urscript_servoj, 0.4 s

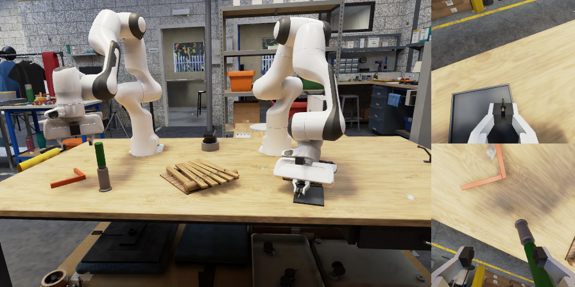R joints 46 2 -55 143 3 36 -46, 521 -441 179, 1 0 -100, -56 83 0, 80. L joints -21 32 15 129 141 26 8, 590 379 28, 67 -29 -68, -40 -92 -1, 5. Camera 1460 198 436, -96 -11 -26, -10 99 -4
servoj([0.7988, 0.0304, -0.9675, 2.4972, 0.0465, 0.6274, -0.8037]) # right
rq_move(1) # right
servoj([-0.3611, 0.5505, 0.2691, 2.2542, 2.4584, 0.4472, 0.1355]) # left
rq_move(239) # left

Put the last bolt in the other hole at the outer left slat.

servoj([0.7979, 0.0308, -0.9672, 2.4965, 0.0536, 0.6287, -0.8101]) # right
servoj([-0.3024, 0.4721, 0.2613, 2.2889, 2.3618, 0.3788, 0.0243]) # left
rq_move(255) # left
